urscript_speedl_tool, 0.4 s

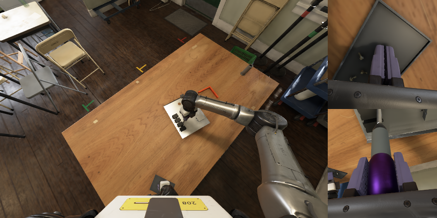R 157 685 215, 11 96 -24, 88 1 47, 36. L -20 862 -219, -31 95 0, -2 0 100, 2. Base. Head 0 69. Camera 882, 0 93 36, 100 0 0

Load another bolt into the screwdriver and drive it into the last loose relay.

speedl(in_tool([-0.001, 0.000, 0.003, 0.00, 0.00, 0.00]), a=5) # right
rq_move(255) # right
speedl(in_tool([0.000, 0.000, 0.000, 0.00, 0.00, 0.00]), a=5) # left
rq_move(254) # left
set_base([0.000, 0.000, 0.000])
set_head([0.00, 0.00])
